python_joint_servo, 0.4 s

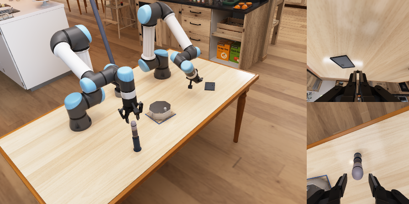R joints -6 -2 108 106 90 14, 534 -332 238, 0 0 -100, -34 -94 0, 50. L joints 9 10 122 113 127 -59, 452 372 103, -16 63 -76, -96 -26 -1, 6. Camera 1403 -985 1093, -59 56 -58, 72 69 -8
right.servo_j([-0.097, -0.027, 1.879, 1.846, 1.573, 0.253])
right.gripper.move(0.050)
left.servo_j([0.153, 0.172, 2.136, 1.974, 2.217, -1.036])
left.gripper.move(0.006)

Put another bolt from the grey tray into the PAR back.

right.servo_j([-0.097, -0.028, 1.879, 1.847, 1.572, 0.252])
left.servo_j([0.226, 0.068, 2.117, 1.923, 1.911, -0.896])
left.gripper.move(0.000)
